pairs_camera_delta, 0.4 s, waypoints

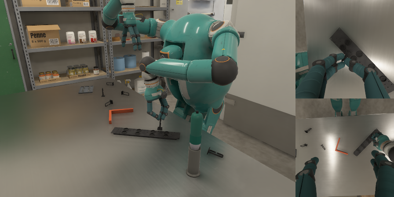R -84 -252 1018, 2 93 36, 52 30 -80, 126, tips 0 -75 146, 12 74 147, -12 74 147. L 52 80 945, 22 92 33, -84 35 -41, 0, tips 0 7 144, 12 -9 146, -12 -6 145. Base. Camera 1259, -2 -93 -36

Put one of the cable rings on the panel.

R: position x=+0 y=+0 z=+0 index index_x=+0 index_y=+0 index_z=+0 middle middle_x=+0 middle_y=+0 middle_z=+0 | L: position x=+0 y=+7 z=+3 rotation rx=+0.0 ry=-0.1 rz=+0.2 grip=+1 thumb thumb_x=+0 thumb_y=-2 thumb_z=-1 index index_x=+0 index_y=+2 index_z=-1 middle middle_x=+0 middle_y=+0 middle_z=+0 | base forward=+0 left=+0 turn_left=+0.0
